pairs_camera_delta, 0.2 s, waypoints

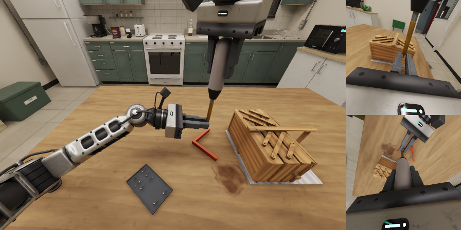R 110 -106 293, 9 72 69, -69 -45 57, 36. L 99 25 396, 99 10 6, -2 63 -78, 11. Base. Camera 485, 0 -78 -62

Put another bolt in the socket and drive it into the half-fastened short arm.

R: position x=+0 y=+0 z=+0 rotation rx=+0.1 ry=+0.0 rz=+0.0 grip=-10 | L: position x=+0 y=+1 z=+1 rotation rx=-0.1 ry=+0.0 rz=+0.0 grip=-3 | base forward=+0 left=+0 turn_left=+0.0
